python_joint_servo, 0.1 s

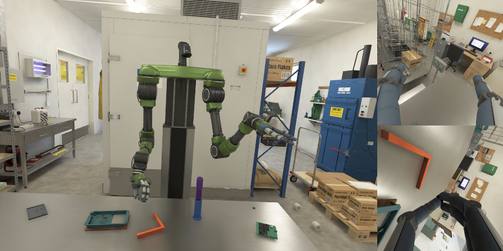R joints -4 -18 112 -7 -60 -37, 528 -158 893, 84 39 -38, 10 58 81, 0, tips 0 -7 144, 12 7 146, -12 7 146. L joints 25 15 126 30 -61 91, 637 464 1251, 75 60 -29, 66 -73 19, 126, tips 0 75 146, 12 -74 147, -12 -74 147. Torso joints 673. Base. Camera 1473 0 1433, -98 5 -17, 4 100 6
right.servo_j([-0.062, -0.307, 1.959, -0.129, -1.041, -0.650])
right.gripper.move(0.000)
right.move_thumb(0.000, -0.007, 0.144)
right.move_index(0.012, 0.007, 0.146)
right.move_middle(-0.012, 0.007, 0.146)
left.servo_j([0.441, 0.257, 2.202, 0.522, -1.058, 1.595])
left.gripper.move(0.126)
left.move_thumb(0.000, 0.075, 0.146)
left.move_index(0.012, -0.074, 0.147)
left.move_middle(-0.012, -0.074, 0.147)
torso.move(0.673)
base.move(0.000, 0.000, 0.000)

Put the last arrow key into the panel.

right.servo_j([-0.032, -0.295, 1.955, -0.105, -1.045, -0.470])
right.move_thumb(0.000, -0.006, 0.144)
right.move_index(0.012, 0.006, 0.145)
right.move_middle(-0.012, 0.007, 0.145)
left.move_thumb(0.000, 0.075, 0.145)
